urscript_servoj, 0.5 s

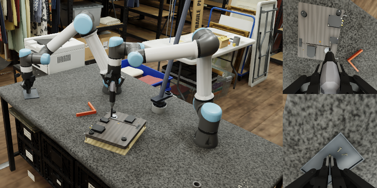R joints -44 28 105 132 90 -159, 569 -729 28, 0 1 -100, -91 -42 0, 2. L joints 42 11 92 103 90 72, 387 -57 260, 2 0 -100, 50 -87 0, 32. Camera 1482 1122 1032, -67 -59 -44, -69 72 9
servoj([-0.7737, 0.4889, 1.8363, 2.3025, 1.5631, -2.7804]) # right
rq_move(249) # right
servoj([0.7386, 0.1841, 1.5983, 1.7924, 1.5767, 1.2609]) # left
rq_move(159) # left

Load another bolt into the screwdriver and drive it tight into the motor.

servoj([-0.7740, 0.4921, 1.8363, 2.3032, 1.5623, -2.7807]) # right
rq_move(255) # right
servoj([0.7396, 0.1832, 1.5985, 1.7937, 1.5791, 1.2618]) # left
rq_move(188) # left
